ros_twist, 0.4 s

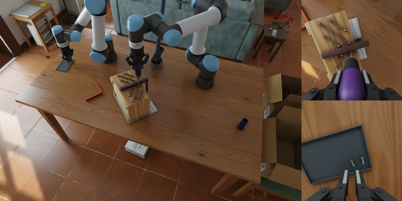R 237 -687 49, 0 -1 -100, -98 18 0, 12. L 423 18 366, 0 0 -100, -50 86 0, 35. Camera 1204 375 1169, -57 -20 -80, -34 94 0

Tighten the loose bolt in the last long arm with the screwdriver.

right_twist: {linear: {x: 0.000, y: 0.000, z: 0.000}, angular: {x: 0.00, y: 0.00, z: 0.00}}
right_gripper: {position: 0.012}
left_twist: {linear: {x: 0.043, y: 0.005, z: 0.066}, angular: {x: 0.00, y: 0.00, z: 0.00}}
left_gripper: {position: 0.026}
